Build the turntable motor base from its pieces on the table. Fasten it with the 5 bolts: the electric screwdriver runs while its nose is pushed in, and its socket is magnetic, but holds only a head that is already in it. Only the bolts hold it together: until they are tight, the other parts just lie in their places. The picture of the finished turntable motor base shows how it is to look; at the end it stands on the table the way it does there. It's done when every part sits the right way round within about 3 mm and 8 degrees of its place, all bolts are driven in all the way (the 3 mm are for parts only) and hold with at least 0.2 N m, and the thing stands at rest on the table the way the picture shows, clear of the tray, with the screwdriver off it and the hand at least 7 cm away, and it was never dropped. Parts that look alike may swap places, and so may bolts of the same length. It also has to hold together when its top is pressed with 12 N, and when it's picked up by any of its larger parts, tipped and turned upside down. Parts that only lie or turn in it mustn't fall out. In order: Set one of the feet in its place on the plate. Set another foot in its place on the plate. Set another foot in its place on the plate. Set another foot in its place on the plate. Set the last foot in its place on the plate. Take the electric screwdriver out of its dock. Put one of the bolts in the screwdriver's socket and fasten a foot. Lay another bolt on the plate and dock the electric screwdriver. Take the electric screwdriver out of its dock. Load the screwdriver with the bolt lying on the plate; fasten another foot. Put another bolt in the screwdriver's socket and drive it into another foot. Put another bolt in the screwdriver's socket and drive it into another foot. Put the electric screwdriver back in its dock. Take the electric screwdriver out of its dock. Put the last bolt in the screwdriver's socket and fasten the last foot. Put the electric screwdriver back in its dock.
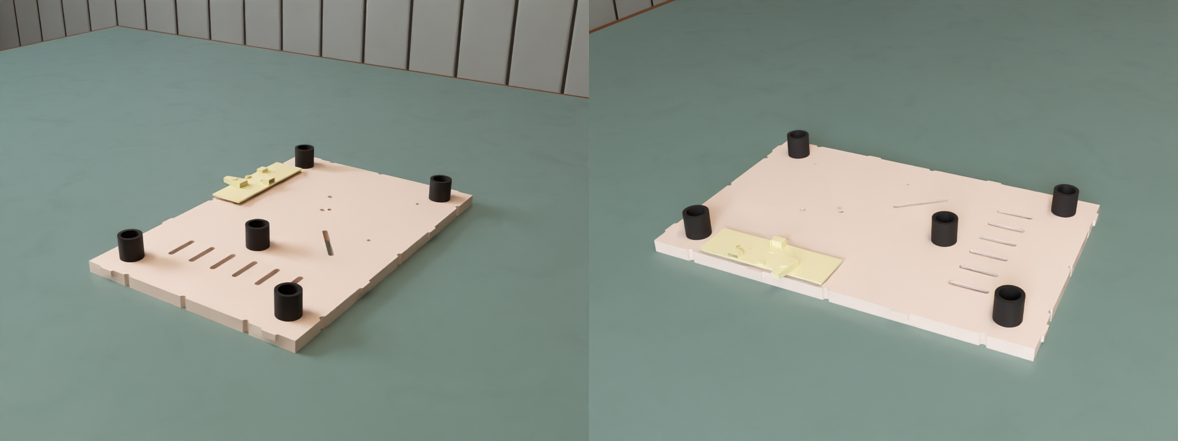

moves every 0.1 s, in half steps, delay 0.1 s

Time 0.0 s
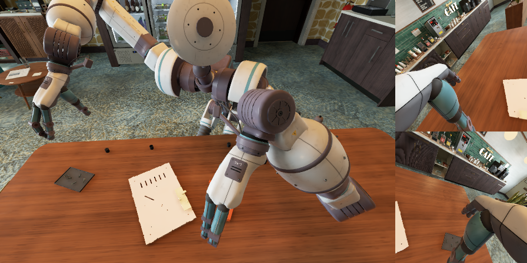C543 R385600370500600499451500413119t521487652i530630654m506630655e382523506 L513608298500600500549500587119t521514652i530370654m506370654e609632316

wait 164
R500498500 L500498500
R500490500 L500490500e500490502
R500480502e492492503 L500480500e500480502
R500470502e490484503 L500470502e503470504
R500464502e492478503 L500464502e503464504
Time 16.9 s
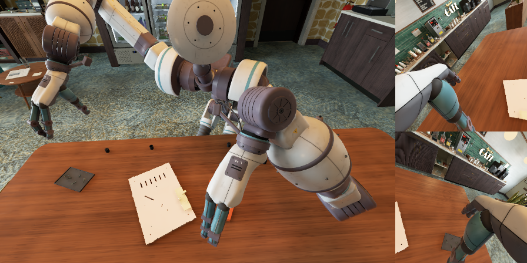C543 R385598370500600499451500413119t521487652i530630654m506630655e381522506 L513606298500600500549500587119t521514652i530370654m506370654e609630316

R500452500e498462502 L500454502e503454506
R502446500e498454502 L502448500e503446506
R500440500e498446502 L500440500e503440508
R500434500498500500500e498438502 L500432500498500500500e501434508
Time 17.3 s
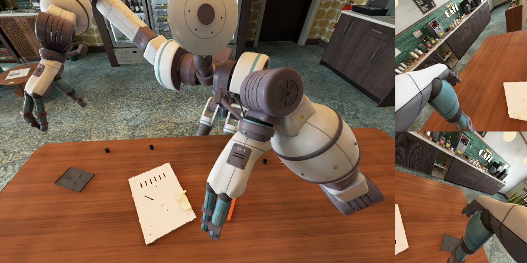C543 R385589370500600499451500413119t521487652i530630654m506630655e381515507 L514597298500600500549500587119t521514652i530370654m506370654e609621316

R500428500e498430502 L500426500e501430510
R500422500e496422501 L500422500e502424512
R500418502e492412499 L500418500e502420516
R500416502e488404500 L500416500e501418522
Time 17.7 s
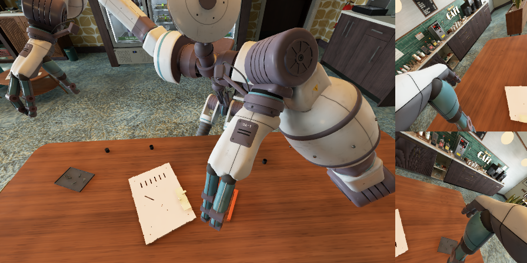C543 R385572370500600499451499413119t521487652i530630654m506630655e384501508 L514580298500600499549501587119t521514652i530370654m506370654e610602316

R500414502e482394499 L500414502e502416528
R500414502498500500500e478384499 L500414502e503414534
R501416504e474374500 L502414502e504414542
R501416504e467366499 L500416502498500502500e505416550
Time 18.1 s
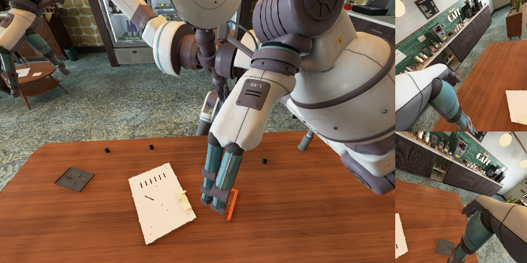C543 R385557370500600499451500413119t521487652i530630654m506630655e387490508 L514565298500600499549501587119t521514652i530370654m506370654e611588316

R503420504496500501500e461360498 L500420500e504420556
R501428504e457356496 L500426500e503424562
R501436504e455354494 L500436500e500432569
R498444502e450356493 L500444500e497442575
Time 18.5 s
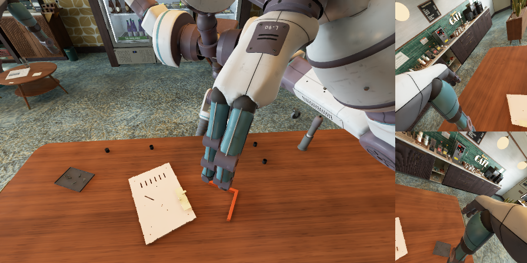C543 R385539371499600499451499413119t521487652i530630654m506630655e394472509 L514547299499600498549502587119t521514652i530370654m506370654e614567318

R498454502e446364492 L500454500e493452578
R498466502e444376490 L498464498e489464580
R498478500498498500500e442390488 L496476499502500498500e485476579
R498488498e441408484 L496488499e481488578
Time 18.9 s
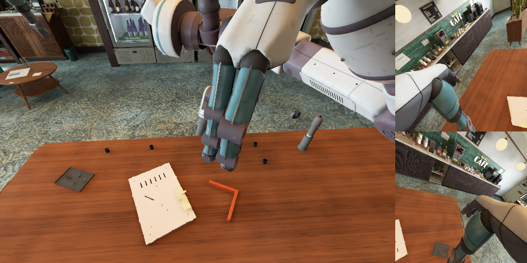C543 R385531371500600499451499413119t521487652i530630654m506630655e395463509 L514539299498600498549502587119t521514652i530370654m506370654e616559321

R497498496500500498500e441428484 L495500497504498497500e480500574
R498508498e445446486 L497506494e480508568
Re456460490 L497506496e482508559
Re467472495 L498504500500500498500e487504550
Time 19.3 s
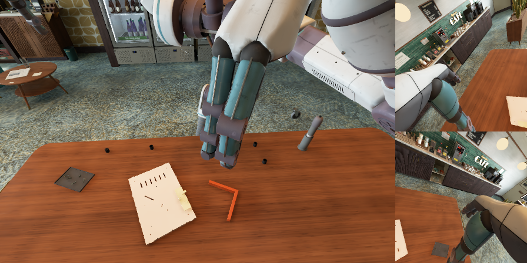C543 R385530370500600500451500413119t521487652i530630654m506630655e391455507 L514538298499600500549500587119t521514652i530370654m506370654e615558324

Re477480495 L498500502e489500538
R500500502 L500500502500500498500
hold
hold
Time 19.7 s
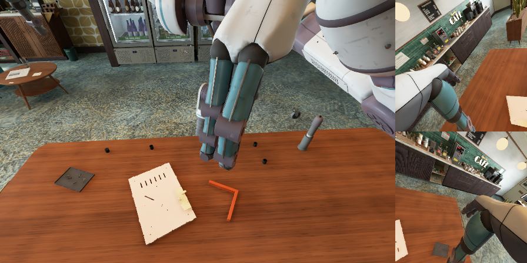C543 R385530370500600499451500413119t521487652i530630654m506630655e387451506 L513538298500600500549500587119t521514652i530370654m506370654e613558331

hold
B498497504
B494492510
B489486518
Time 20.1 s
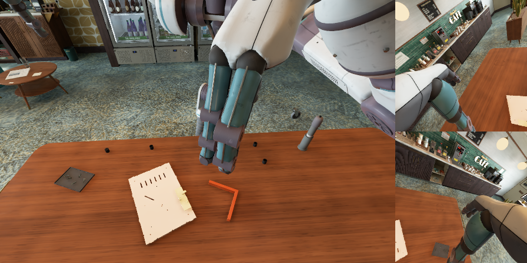C543 R385531369501600500452500412119t521487652i530630654m506630655e386452506 L514539298500600501548499588119t521513652i530370654m506370654e614558332

B486481524
B483477530
R499498504500500500500 B480472535
B477468540
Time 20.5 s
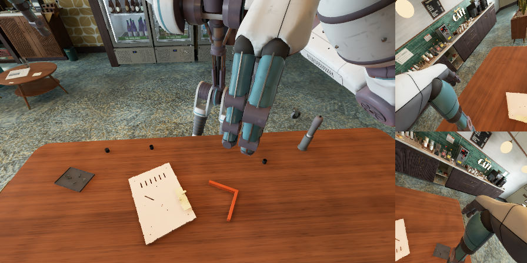C543 R388530369500600499457500410119t521487652i530630654m506630655e381452505 L521539306500600500543500590119t521514652i530370654m506370654e618558344

B474465544
B473463548
B472461550
B471459552
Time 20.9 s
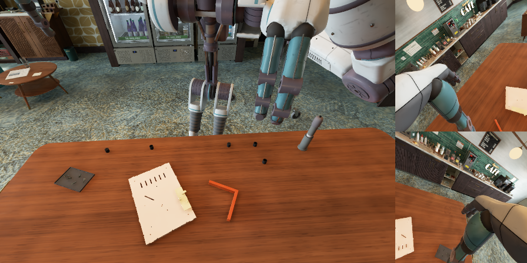C543 R394530369500600500470500405119t521487652i530630654m506630655e367452502 L535539324500600500530500595119t521514652i530370654m506370654e626558380

B470458553
B470458553
B471459551
B473461549
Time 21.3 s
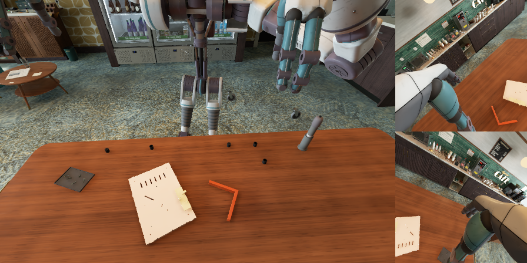C543 R401530369500600500484500401119t521487652i530630654m506630655e355452497 L546539346500600500516500599119t521514652i530370654m506370654e629558414

B474464546
B476467543
B478470538
B481474533
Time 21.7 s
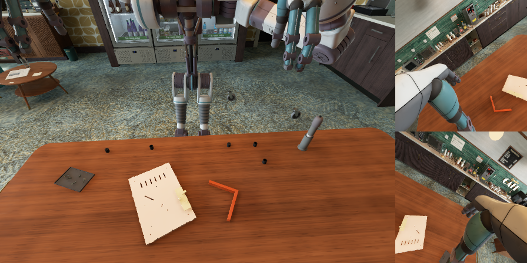C543 R406530370501600500497500400119t521487652i530630654m506630655e345452491 L553538366500600500503500600119t521514652i530370654m506370654e627558443

B484479527
L502500498 B488484521
B492489515
R503500495 B496494508
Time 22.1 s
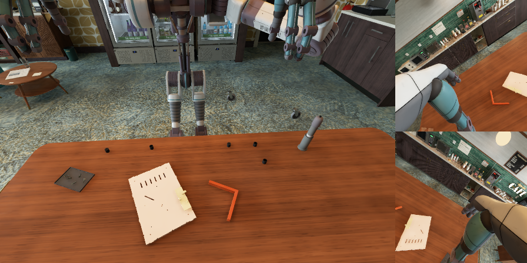C543 R409530371501600500504500400119t521487652i530630654m506630655e340452487 L556538377500600500496500600119t521514652i530370654m506370654e625558457

hold
hold
hold
hold
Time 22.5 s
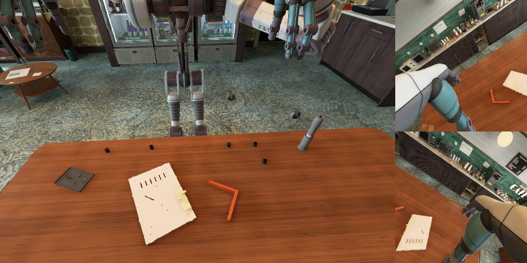C543 R410530370501600500505500400119t521487652i530630654m506630655e340452487 L557539378500600500495500600119t521514652i530370654m506370654e624558458

hold
hold
hold
hold
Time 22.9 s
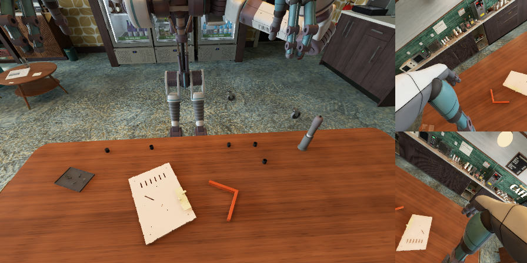C543 R410530371501600500505500400119t521487652i530630654m506630655e340452487 L557538378500600500495500600119t521514652i530370654m506370654e624558458

hold
hold
hold
hold
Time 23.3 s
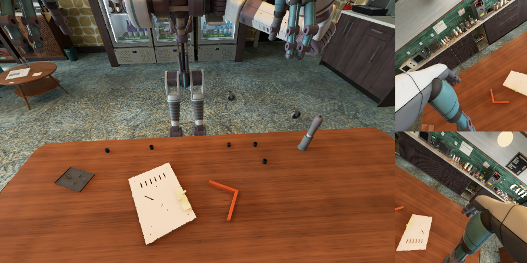C543 R410530370501600500505500400119t521487652i530630654m506630655e339452487 L557538378500600500495500600119t521514652i530370654m506370654e624558458

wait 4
R500500500
L500500500
hold
hold
hold
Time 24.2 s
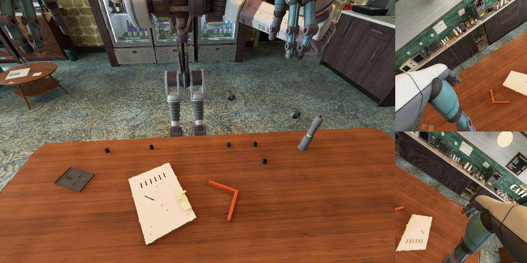C543 R410530370501600500505500400119t521487652i530630654m506630655e339452487 L557539378500600500495500600119t521514652i530370654m506370654e624558458

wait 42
R496500501
R488500502
R480500501500502500500
R472502502
R466502503498502498500
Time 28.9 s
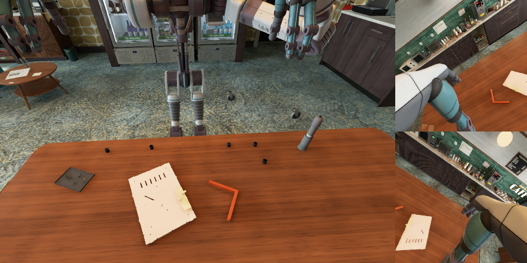C543 R407530371501600500504500400119t521487652i530630654m506630655e337453489 L557539378500600500495500600119t521514652i530370654m506370654e624558458

R460504506498504498500
R454504507e469530521
R451506507500504500500
R447510508500504498500
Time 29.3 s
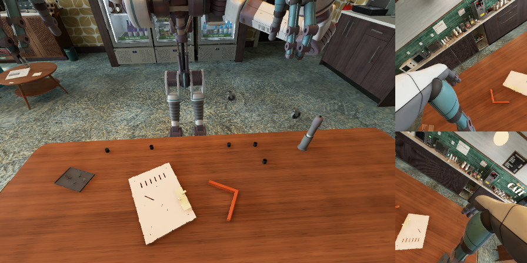C543 R399531372502600498502498400119t521487652i530630654m506630655e331459493 L557538378500600500495500600119t521514652i530370654m506370654e624558458

R443512510500504498500e458546528
R441516511500504498500
R439522511498504498500
R441528513500504498500e458564528
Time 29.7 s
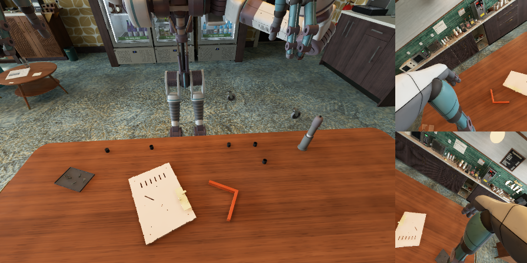C543 R389533374503600498500498400119t521487652i530630654m506630655e325467498 L557538378500600500495500600119t521514652i530370654m506370654e624558458

R443532514500502498500
R445536514501502496500
R449536513e459578524
R456546515501500496500
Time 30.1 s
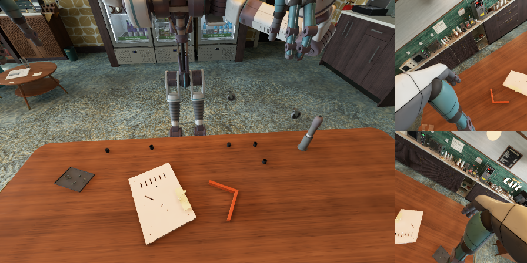C543 R377539376506600497498497400119t521487652i530630654m506630655e316481504 L557539378500600500495500600119t521514652i530370654m506370654e624559458

R464552513501500496500e466590513
R471558510503498495500
R479558507501496496500e475598506
R487562506501494496500e478604503
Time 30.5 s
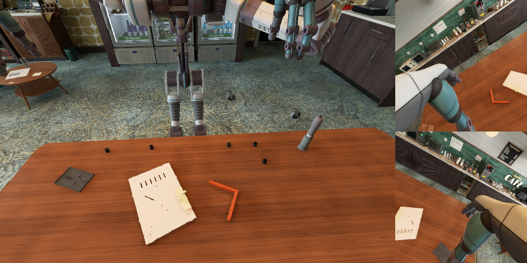C543 R369551379510600498499499400119t521487652i530630654m506630655e307504508 L557539378500600500495500600119t521514652i530370654m506370654e624558458

R493570507504492497500e483608494
R499572504504490501500e488602490
R508570501502488502500e494600485
R518574501502488502500e499604480
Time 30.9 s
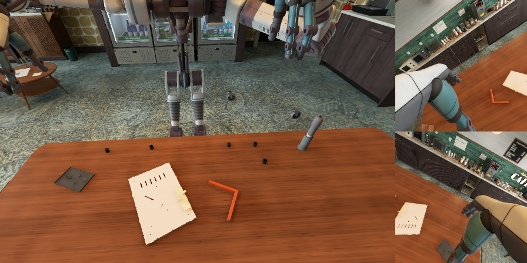C543 R368563380511599500504500400119t521487652i530630654m506630655e305520507 L557538378500600500495500600119t521514652i530370654m506370654e624559458

R528574498502486502500e504606475
R538570495502484502500e512602468
R547562491502482502500
R553556490500482502500
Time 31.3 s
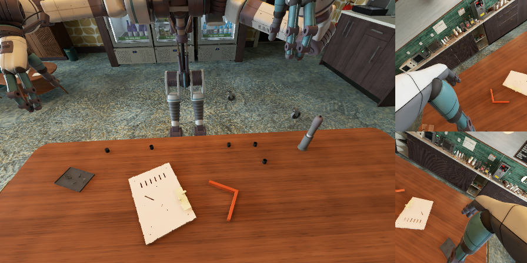C543 R374579380510599503515501401119t521487652i530630654m506630655e306545500 L557539378500600500495500600119t521514652i530370654m506370654e624558458

R559560491500482502500
R565550489498482502500
R569542488498480502500
R571538488499480504500
